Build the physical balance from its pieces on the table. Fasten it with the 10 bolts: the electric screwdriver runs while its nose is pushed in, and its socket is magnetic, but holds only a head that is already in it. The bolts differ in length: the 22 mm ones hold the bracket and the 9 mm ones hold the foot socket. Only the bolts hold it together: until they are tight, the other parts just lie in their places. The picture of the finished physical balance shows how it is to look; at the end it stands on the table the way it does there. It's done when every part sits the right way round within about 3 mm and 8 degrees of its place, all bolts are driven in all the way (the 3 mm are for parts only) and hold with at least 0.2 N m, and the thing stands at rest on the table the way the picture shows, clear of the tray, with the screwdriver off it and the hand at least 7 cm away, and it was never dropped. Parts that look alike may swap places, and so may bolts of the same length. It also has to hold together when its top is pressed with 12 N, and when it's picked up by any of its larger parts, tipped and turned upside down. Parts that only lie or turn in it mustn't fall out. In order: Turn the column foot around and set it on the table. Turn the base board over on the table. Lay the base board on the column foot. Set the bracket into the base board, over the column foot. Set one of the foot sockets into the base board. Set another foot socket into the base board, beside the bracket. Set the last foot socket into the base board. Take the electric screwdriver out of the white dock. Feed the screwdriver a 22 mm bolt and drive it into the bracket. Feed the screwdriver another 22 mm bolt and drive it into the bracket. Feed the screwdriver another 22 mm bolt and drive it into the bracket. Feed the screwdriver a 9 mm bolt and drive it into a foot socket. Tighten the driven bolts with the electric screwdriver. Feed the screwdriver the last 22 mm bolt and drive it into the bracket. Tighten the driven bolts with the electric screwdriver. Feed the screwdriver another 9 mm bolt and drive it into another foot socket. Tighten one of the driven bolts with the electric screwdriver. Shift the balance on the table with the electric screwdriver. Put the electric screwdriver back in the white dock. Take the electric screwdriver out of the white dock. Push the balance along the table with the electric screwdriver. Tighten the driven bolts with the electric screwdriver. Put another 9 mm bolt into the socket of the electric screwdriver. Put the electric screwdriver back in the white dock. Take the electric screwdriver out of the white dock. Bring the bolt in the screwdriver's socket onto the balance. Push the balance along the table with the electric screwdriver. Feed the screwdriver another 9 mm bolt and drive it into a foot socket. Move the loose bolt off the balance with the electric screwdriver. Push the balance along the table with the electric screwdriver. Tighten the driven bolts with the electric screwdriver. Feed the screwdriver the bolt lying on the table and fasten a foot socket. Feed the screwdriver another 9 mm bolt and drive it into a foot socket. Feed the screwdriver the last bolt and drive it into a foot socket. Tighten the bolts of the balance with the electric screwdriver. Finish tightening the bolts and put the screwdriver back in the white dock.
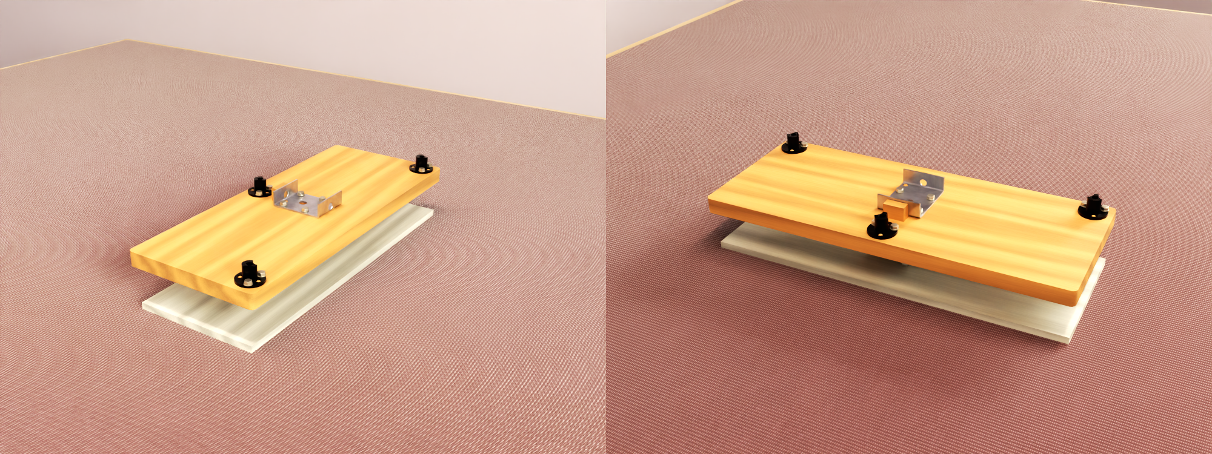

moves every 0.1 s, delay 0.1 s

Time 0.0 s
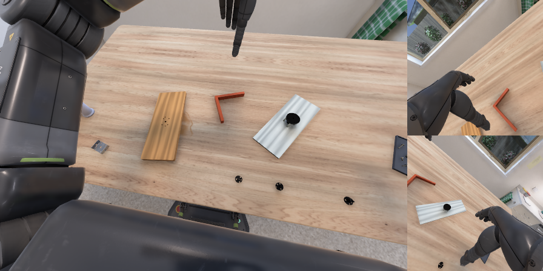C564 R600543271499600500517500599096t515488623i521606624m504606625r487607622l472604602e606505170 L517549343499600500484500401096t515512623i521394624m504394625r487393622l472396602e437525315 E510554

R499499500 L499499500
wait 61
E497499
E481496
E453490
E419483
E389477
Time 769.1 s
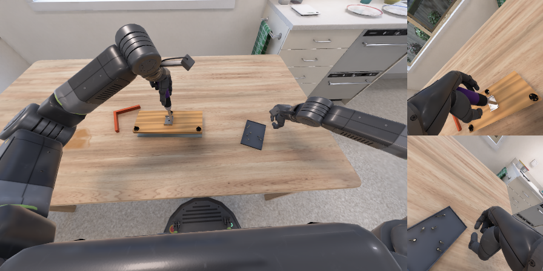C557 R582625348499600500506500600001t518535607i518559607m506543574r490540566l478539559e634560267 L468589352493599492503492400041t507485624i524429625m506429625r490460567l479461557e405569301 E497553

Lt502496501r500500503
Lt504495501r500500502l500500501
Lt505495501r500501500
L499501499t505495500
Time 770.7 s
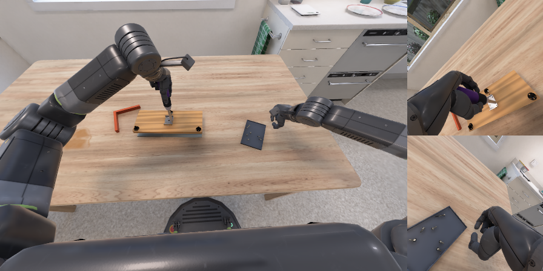C557 R582625348499600500506500600001t518535607i518559607m506543574r490540566l478539559e634560267 L468588351493599491503492400022t516473624i523437624m506435624r490460564l479461554e405569301 E497553

Ll500499498
Lr500500497
Lt500477492l500499499e511521500
Lr500500497l500499499
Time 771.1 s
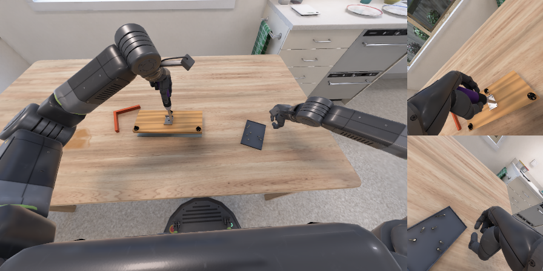C557 R582625348499600500506500600001t518535607i518559607m506543574r490540566l478539559e634560267 L468588352493599492503492400022t516473624i523437624m505435624r490460561l478459552e406571301 E497553

L496501499500500499500
L492499499501500497500t500477493r500499497e490499494
L488500499501500493500e481497489
L485501499501500491500r500499497
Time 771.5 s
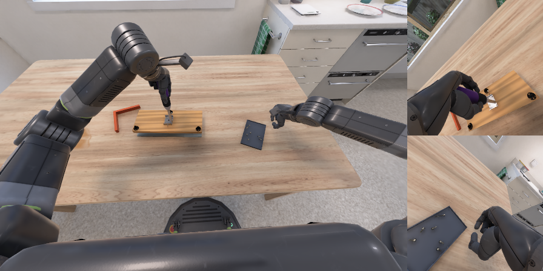C557 R582625348499600500506500600001t518535607i518559607m506543574r490540566l478539559e633560267 L467588351496600492503492400022t516473624i523437624m505434624r490460559l478458551e404573299 E497553

L483501499500500490500
L483502499500500489500
L483503499501500489500r500499498
L483504499501500489500t499478493e480507480
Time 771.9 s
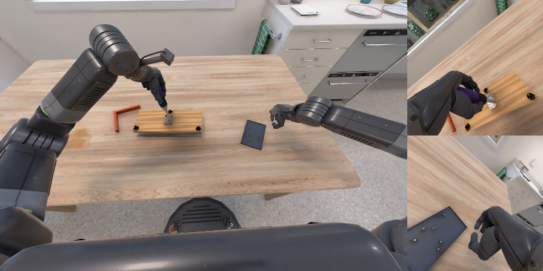C557 R582625348499600500506500600001t518535607i518559607m506543574r490540566l478539559e634560267 L462588351509599491502491400022t516473624i523436624m505434624r490459558l478458551e398575294 E497553

L483504499500500490500
L483505499500499489500r500499498
L484506499500499489500t498478493
L486506499500500490500
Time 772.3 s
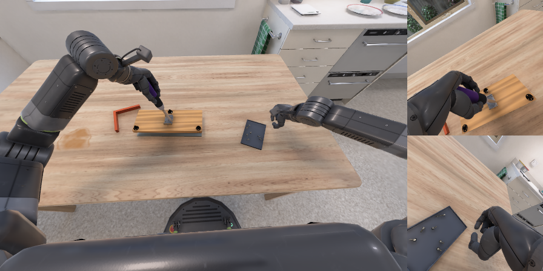C557 R582625348499600500506500600001t518535607i518559607m506543574r490540566l478539559e634560267 L457589351524597492501492400022t516473624i523436624m505434624r490459557l478458551e391577286 E497553

L489503499500500493500r500499499
L493499499
L496493499
L497487499r500499499
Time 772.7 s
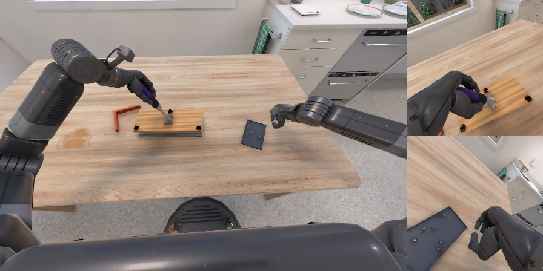C557 R582625348499600500506500600001t518535607i518559607m506543574r490540566l478539559e634560267 L453590351534594492500491400022t516472624i523436624m505434624r490458557l478458551e387579280 E497553

L497483499m501510497
L498484499
L498487499
hold
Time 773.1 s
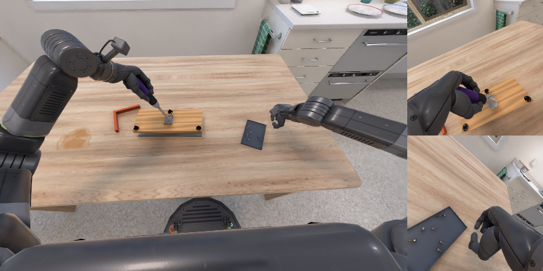C558 R582625348499600500506500600001t518535607i518559607m506543574r490540566l478539559e634560266 L452585351534594492500491400022t515472624i523436624m507433624r489457557l478458551e387577282 E497553

hold
hold
hold
hold
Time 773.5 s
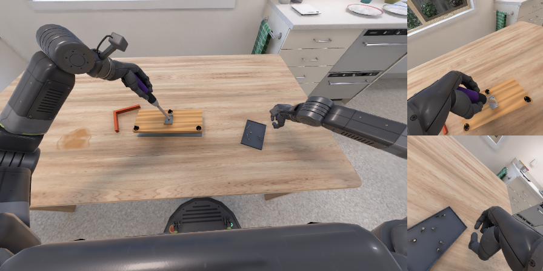C558 R582625348499600500506500600001t518535607i518559607m506543574r490540566l478539559e634560266 L452584351534594492500491400022t515472624i523436624m507433624r489457557l478458551e387576282 E497553

hold
hold
hold
hold
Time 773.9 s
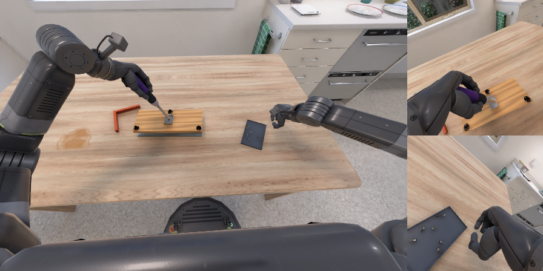C557 R582625348499600500506500600001t518535607i518559607m506543574r490540566l478539559e634560266 L452584351534594492500491400022t515472624i523436624m507433624r489457557l478458551e387576282 E497553

hold
hold
hold
hold
